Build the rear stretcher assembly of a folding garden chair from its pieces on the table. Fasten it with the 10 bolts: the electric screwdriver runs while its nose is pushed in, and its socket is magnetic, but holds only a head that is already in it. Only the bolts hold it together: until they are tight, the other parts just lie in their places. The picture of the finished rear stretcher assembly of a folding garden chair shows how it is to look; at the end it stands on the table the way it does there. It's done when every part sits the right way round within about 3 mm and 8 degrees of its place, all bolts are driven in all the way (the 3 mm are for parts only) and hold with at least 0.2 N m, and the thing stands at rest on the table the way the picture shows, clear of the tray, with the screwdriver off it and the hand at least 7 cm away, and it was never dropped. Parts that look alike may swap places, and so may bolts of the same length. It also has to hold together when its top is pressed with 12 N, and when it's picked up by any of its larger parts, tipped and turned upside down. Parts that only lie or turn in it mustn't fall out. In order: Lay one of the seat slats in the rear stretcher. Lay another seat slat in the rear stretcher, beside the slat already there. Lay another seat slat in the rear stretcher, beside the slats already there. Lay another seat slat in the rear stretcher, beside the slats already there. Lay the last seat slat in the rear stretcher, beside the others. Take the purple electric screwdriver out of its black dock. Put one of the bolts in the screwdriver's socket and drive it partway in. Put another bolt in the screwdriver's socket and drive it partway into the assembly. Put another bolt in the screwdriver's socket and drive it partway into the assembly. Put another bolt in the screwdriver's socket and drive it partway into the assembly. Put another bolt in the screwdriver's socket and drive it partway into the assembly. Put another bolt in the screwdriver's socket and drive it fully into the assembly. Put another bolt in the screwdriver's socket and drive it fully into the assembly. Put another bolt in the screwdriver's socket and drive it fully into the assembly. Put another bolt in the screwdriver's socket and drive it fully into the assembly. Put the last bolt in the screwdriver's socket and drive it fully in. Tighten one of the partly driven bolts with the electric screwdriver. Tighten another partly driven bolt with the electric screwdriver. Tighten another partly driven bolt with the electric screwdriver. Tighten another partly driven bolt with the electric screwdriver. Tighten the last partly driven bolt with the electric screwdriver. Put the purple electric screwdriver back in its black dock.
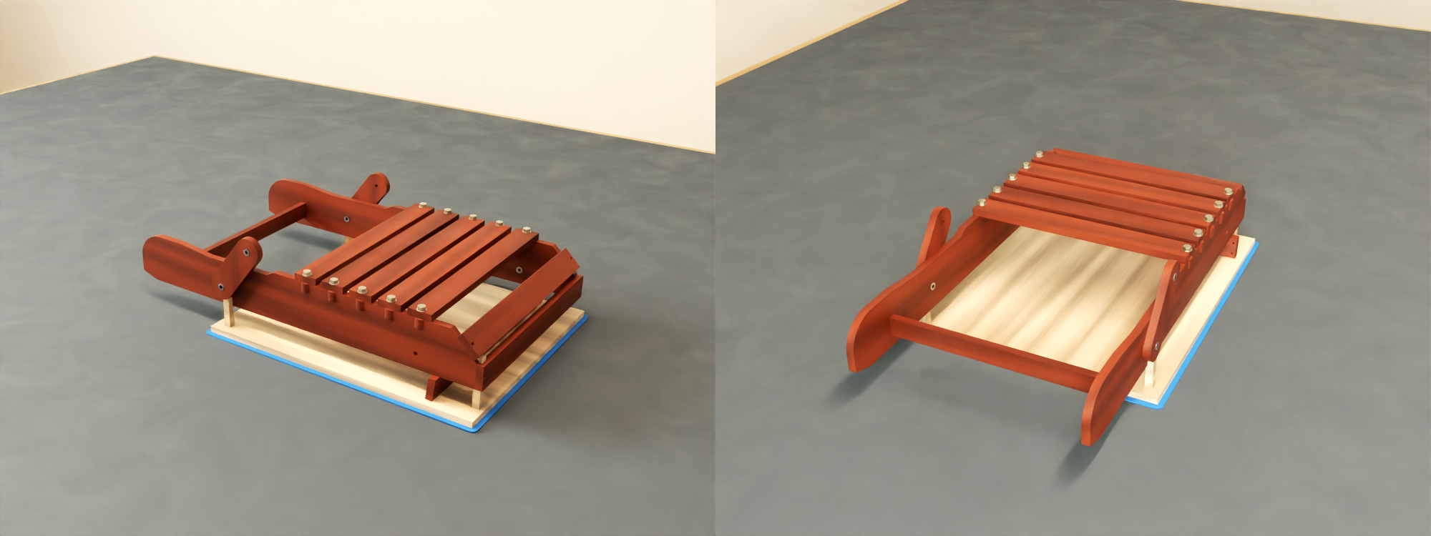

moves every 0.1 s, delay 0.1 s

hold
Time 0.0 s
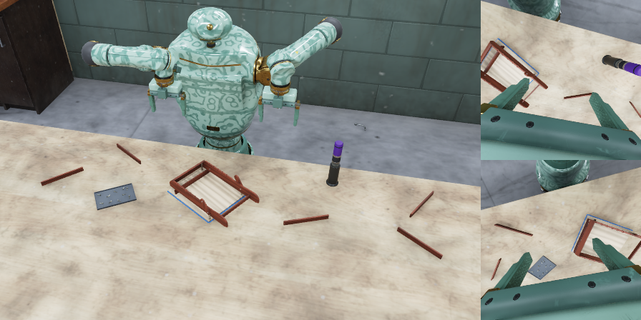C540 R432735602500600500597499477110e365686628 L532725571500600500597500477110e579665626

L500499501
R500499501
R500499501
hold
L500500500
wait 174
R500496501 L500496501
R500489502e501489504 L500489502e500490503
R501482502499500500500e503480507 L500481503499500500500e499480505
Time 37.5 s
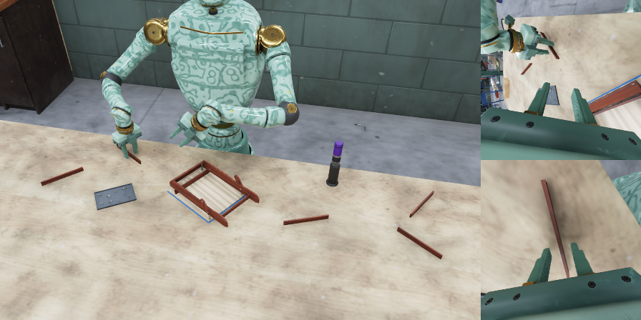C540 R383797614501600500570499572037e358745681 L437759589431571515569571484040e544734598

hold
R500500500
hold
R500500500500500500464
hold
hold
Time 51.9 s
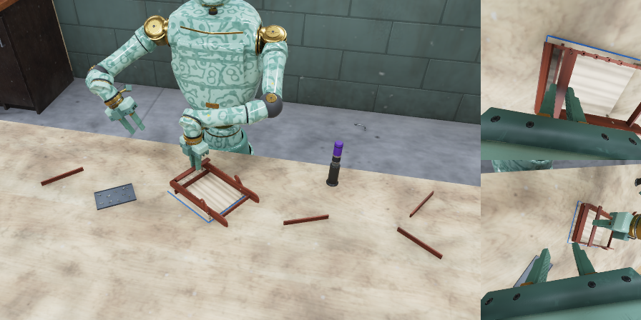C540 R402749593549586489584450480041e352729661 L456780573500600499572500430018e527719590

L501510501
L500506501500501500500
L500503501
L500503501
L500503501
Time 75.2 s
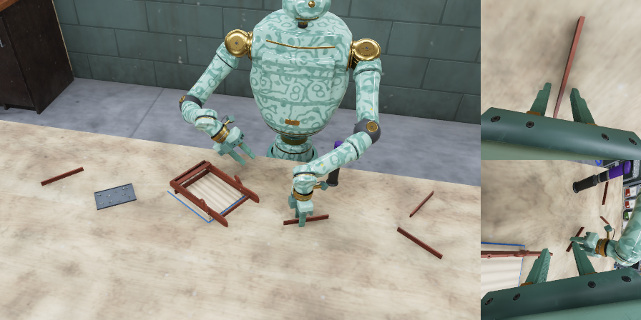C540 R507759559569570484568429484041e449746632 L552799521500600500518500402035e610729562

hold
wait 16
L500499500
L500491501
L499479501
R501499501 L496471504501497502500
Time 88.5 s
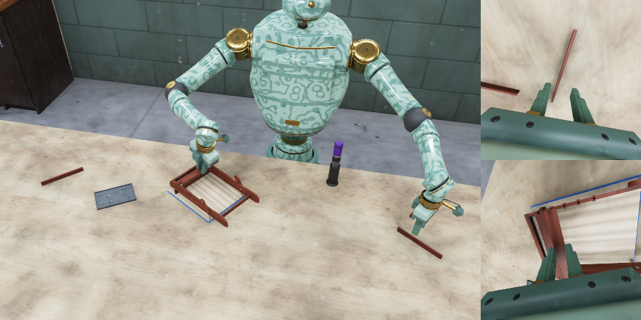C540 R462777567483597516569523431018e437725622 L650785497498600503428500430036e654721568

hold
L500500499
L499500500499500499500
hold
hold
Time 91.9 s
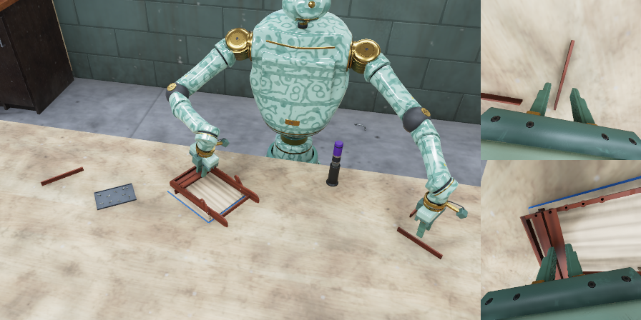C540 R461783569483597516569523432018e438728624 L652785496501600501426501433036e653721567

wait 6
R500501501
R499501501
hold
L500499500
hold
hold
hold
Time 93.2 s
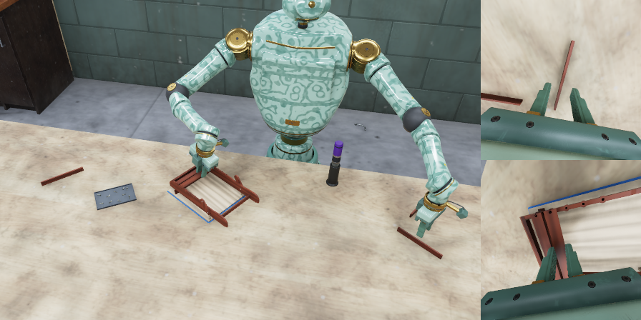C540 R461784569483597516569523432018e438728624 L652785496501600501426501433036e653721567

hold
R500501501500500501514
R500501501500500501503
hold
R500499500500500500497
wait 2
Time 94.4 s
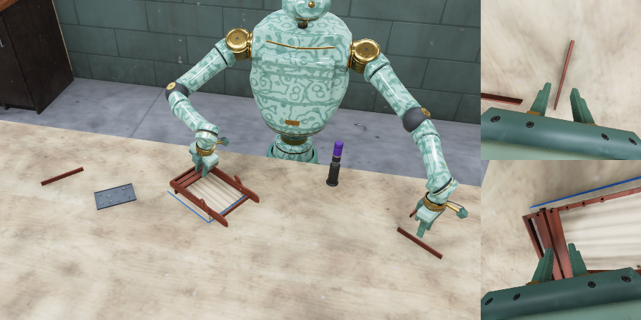C540 R461781569482597516569523432028e437727624 L652785496501600501426501433036e653721567

R500481500
R500485500
R500490500
R501494500
R500496500
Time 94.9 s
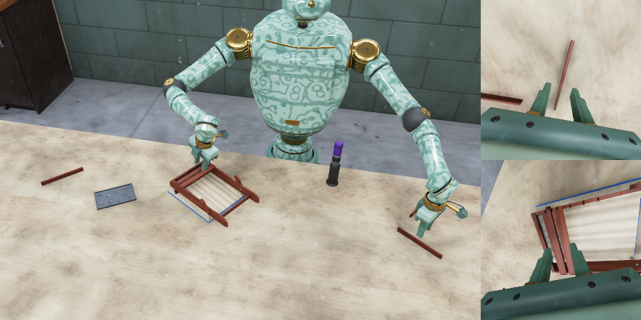C540 R461773569482597515569523432033e436723623 L652785496501600501426501433036e652720567

hold
R500500501
hold
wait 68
L499502501
L495509505
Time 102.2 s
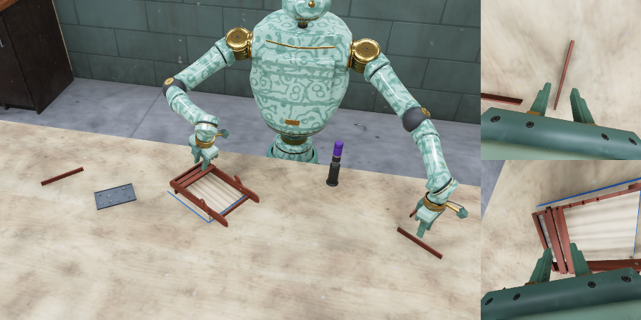C540 R461773569482597516569523432033e435722623 L652785496501600501426501433036e652720567

L491516508
L490518509500501500500
L491518508
L495517504
L498514501
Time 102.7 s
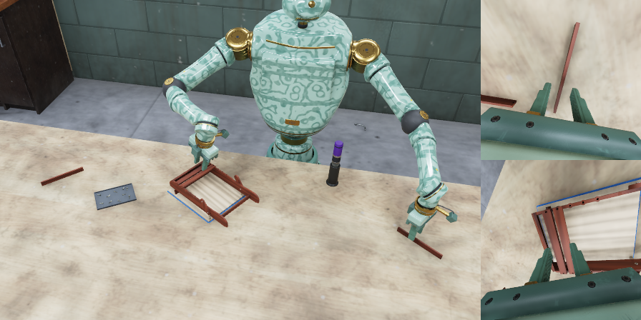C540 R461773569482597516569523432033e435722623 L648793499501600501425501434036e653725570

L500511501
L501508501
hold
L500501500
hold
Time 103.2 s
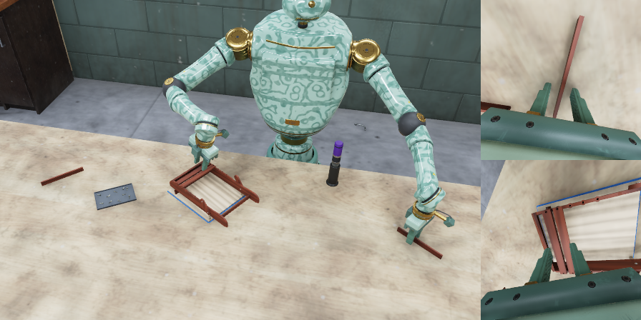C540 R461773569482597516569523432033e435722623 L648799499500600501425501434036e651727569

hold
L500499500500500500464
hold
hold
hold
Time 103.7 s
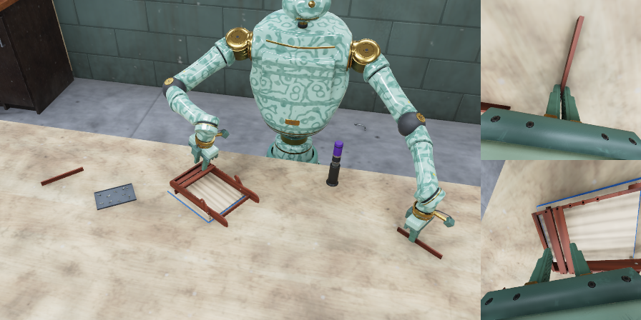C540 R461773569482597516569523432033e435722623 L648799499500600501425501434005e650727569

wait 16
R502499500500500499500 L500498501
R512497498498497492500 L500488500
R526493496496492484503 L499476500
R539489494492488476500e503515508 L491470503500496502500
R550486492489485470500 L480470507501491504500
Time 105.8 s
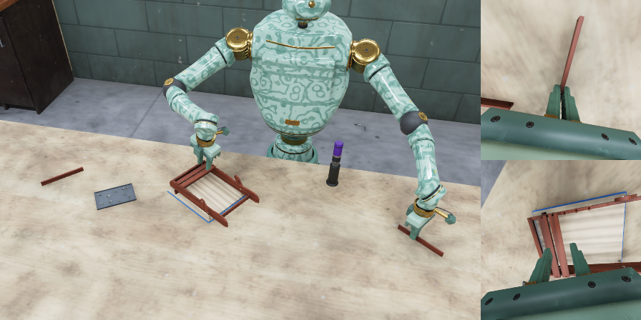C540 R467772568494599512575513435036e436723624 L648794499501600501425501434005e653725570

R554485491486484468500 L467479512503485505500
R555483490484484468504e514530512 L456489517504480507500
R554483490482485470500 L451494519504478508500
R551484490480487472500 L451493518505478508500
R540486492483490478500e523531509 L450493518506478508500
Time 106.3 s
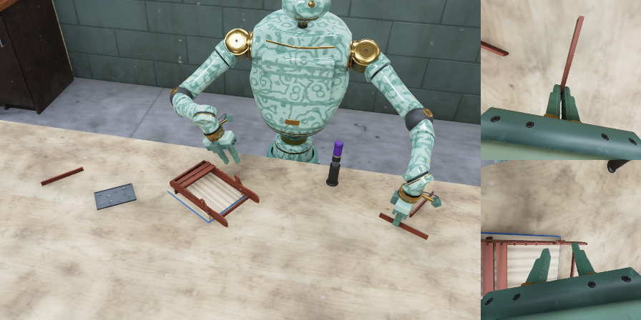C540 R492764563543590495582459460040e442737629 L632785505492600502444497417005e658725573

R527490494488494484500 L449493518506478508500
R515495497493497491500 L449493519507478508500
L449493519508478508500
L449493519508478507500
L450493519508478507500
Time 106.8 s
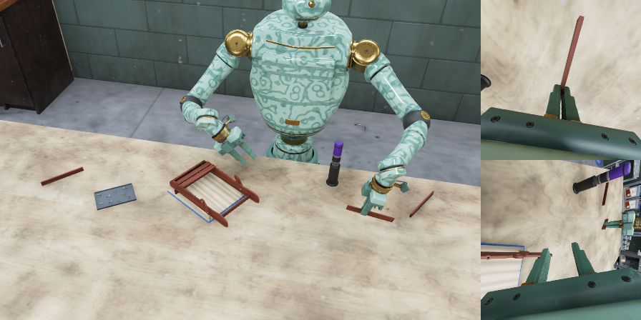C540 R508759560569571484569429484040e449747632 L602781515475597506487503401005e655727572

L451492519509479507500
L452492518510479507500
L452492518510480506500
L453492518511480506500
L454491519511480506500
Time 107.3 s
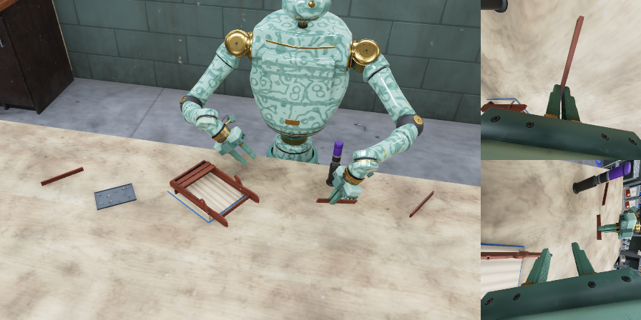C540 R508759560569571484569429484040e449747632 L575777525461592509526520406005e649730570

L454491519512480506500
L453491518512481506500
L452492518513481506500
L451492519513481506500
L450492519514482505500
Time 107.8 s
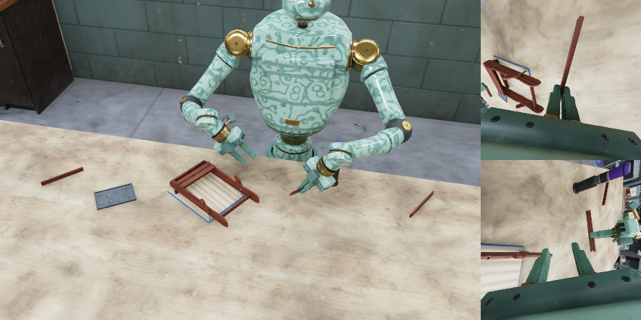C540 R508759560569571484569429484040e449747632 L549772535448585512554544428005e638733567

L451491518515482505500
L452491517515482505500
L454491516514483505500
L457491515514485505500
L466493513512488504500
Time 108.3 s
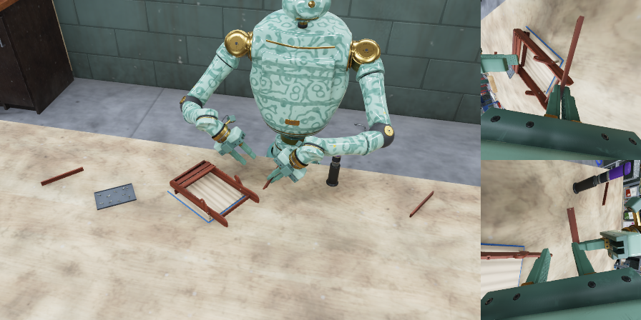C540 R508759560569571484569429484040e449747632 L523768544436576515568564465005e623736566

L477496509508491502500
L488498505504495501500
hold
hold
hold
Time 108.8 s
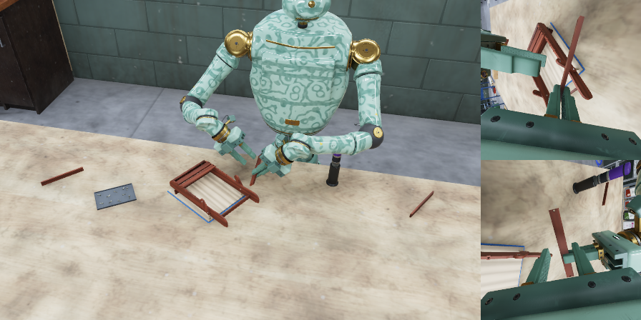C540 R508759560569571484569429484040e449747632 L511766548431571515569570483005e616737567

hold
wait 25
R500499501500500500495
R505503500
R511509498500500500496
R513512497
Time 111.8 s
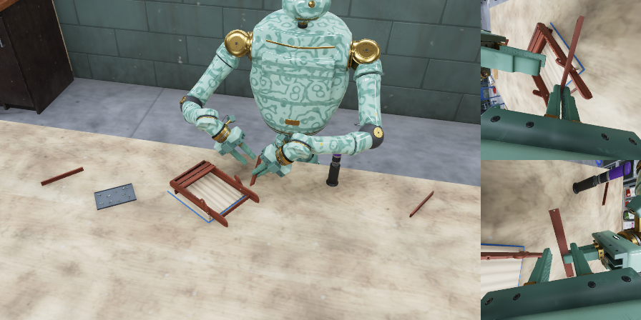C540 R509760560569571484569429484035e450747632 L511766548432571515569570483005e616737567

R512511497
R509509498
R506505499
R504502500
R503502500
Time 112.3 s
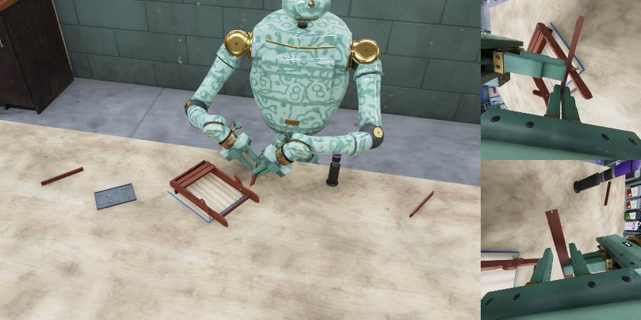C540 R514765558569571484569429484031e454751631 L511766548432571515569570483005e616737567

hold
R501500500
R500499500500500500483
hold
hold
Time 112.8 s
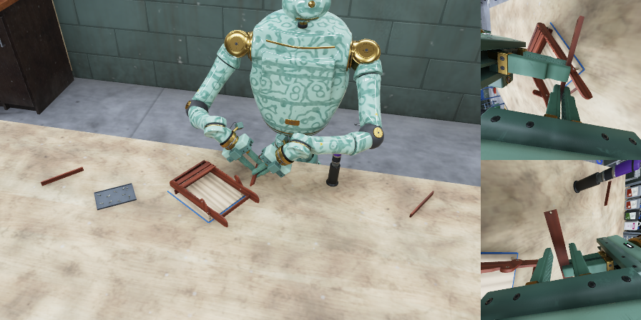C540 R515766558569570484569429484026e455751631 L511766548432571515569570483005e616737567

hold
hold
R500500501500500500495
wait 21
L500499501500500500531
hold
hold
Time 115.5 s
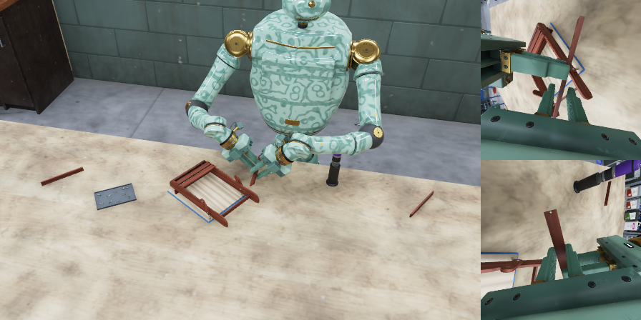C540 R515766558569570484569429484018e455751631 L511766548431571515569570483022e616738567

hold
L505496499
L513488497
R496499501 L523484496
R488500503 L533487498499502498500
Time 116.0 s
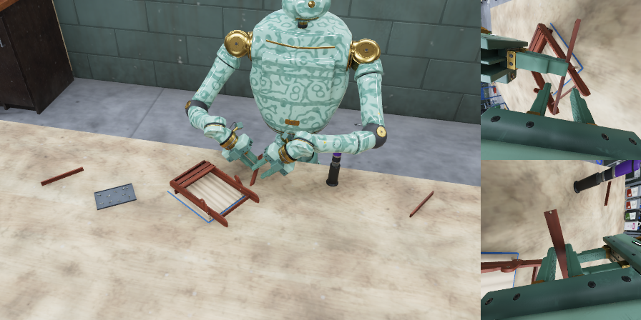C540 R515766558569570484569429484018e455751631 L515763548431571515569570483036e618736566

R479501505502501504500 L541494498497503496500
R472503507507504509500e484486501 L548503498495504494500
R466506507513507516500 L552509499495504493500
R461507506518510523500 L554512500495505493500e539496510
R456507506520512528500 L554512500495505493500
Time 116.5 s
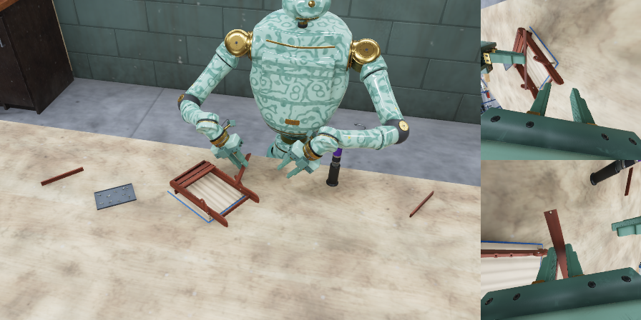C540 R500768561554583490578446469018e447745632 L540763546439578513574562474036e637732567

R452507505518513530500 L553511500495505492500
R451505505516514531500e490468479 L553509500496505492500
R452504505514515532500 L552509499496505493500
R456504504511514530500 L552509498496506493500
R463507503508512526500 L553510498496506492500
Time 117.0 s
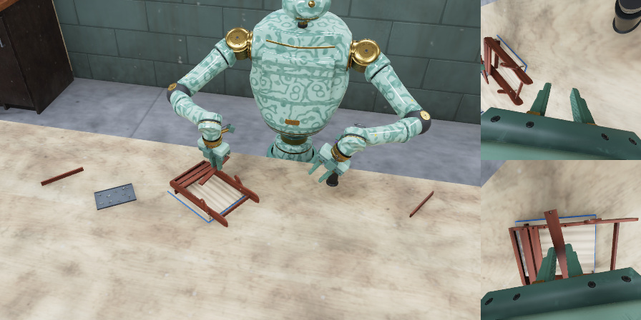C540 R475771564501599511579506439018e439727621 L568768546451586511578549462036e657727574

R474511503505508519500 L553509498496505492500
R489514503503503509500 L554509499496505492500
R498513502 L554510500496506492500
R501507501500500500500 L554509499496506492500
L553508499497505492500
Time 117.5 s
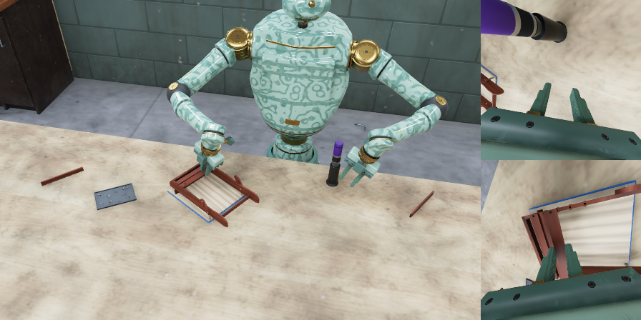C540 R466777565480596519569528433018e440723616 L598774545464593508580535450036e673719584

L553509499497505492500
L553510499497506492500
L553509499497506492500
L552508500497505492500
L552508500497505492500
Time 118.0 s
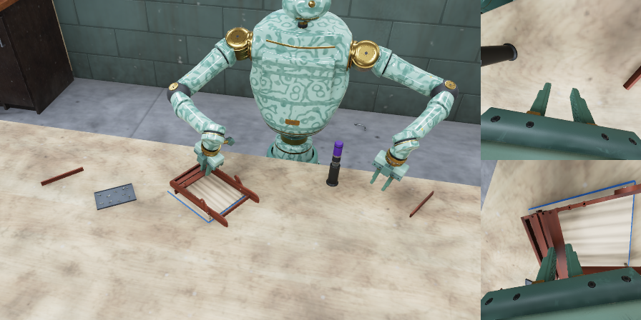C540 R466777565481596519569527433018e440724617 L627779544479598505578520440036e684710594

L553509500497506492500
L553509500497506492500
L552508500497505493500
L551507500498505492500
L544506500498505493500
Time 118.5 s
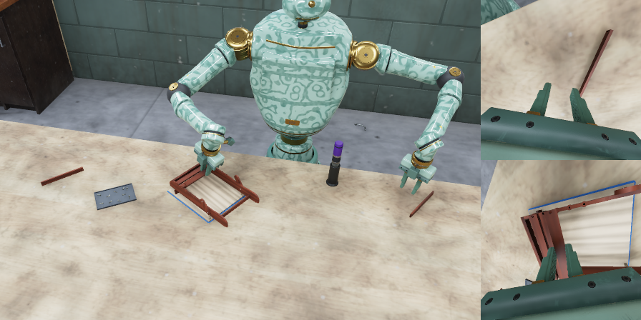C540 R466777565481596519569527433018e440724617 L656783544493600502573506432036e689701603

L533505499499504495500
L521503499499502496500
L509501500
hold
hold
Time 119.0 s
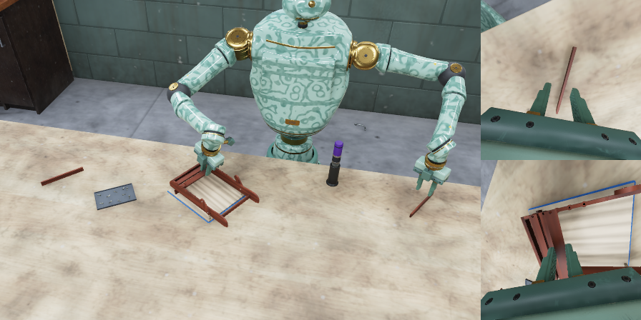C540 R466777565481596519569527433018e440724616 L668785544500600500570500428036e690698605

hold
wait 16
R500502500
R500507500e503509502
R500511500
R499511500
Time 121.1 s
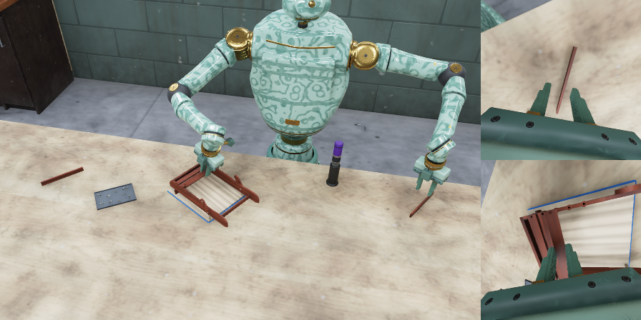C540 R466778565481596519569527433018e441725617 L668785544500600500570500428036e690698605

R500508500
R500505500
R500503501
R500503501
R500502500
